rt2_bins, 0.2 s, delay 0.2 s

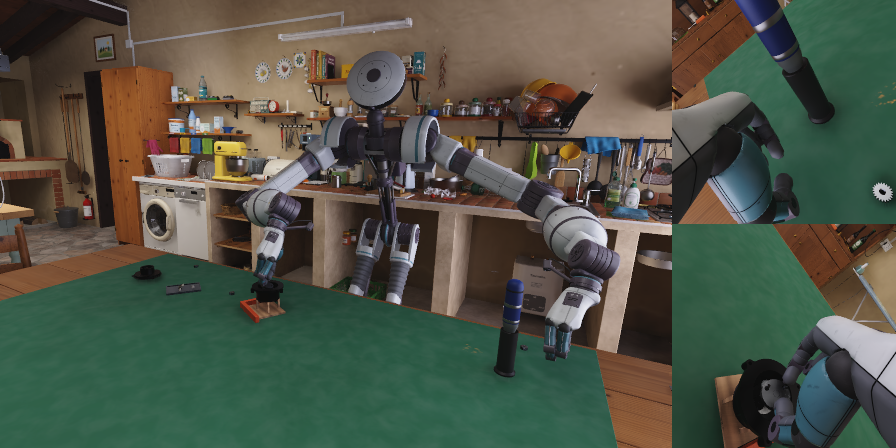R 762 -75 94, 8 -21 -97, 95 31 1, 11, tips 25 35 134, 26 77 136, 9 56 79. L 675 734 42, 0 0 -100, -97 26 0, 11, tips 24 -36 133, 26 -81 135, 8 -54 93. Base. Camera 1669 665 531, -86 -46 -21, -48 88 2

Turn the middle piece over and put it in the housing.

0 127 128 127 128 128 128 255 128 128 128 128 128 128 128 128 128 128 128 128 128 128 128 230 128 128 128 128 128 128 128 128 128 128 128 128
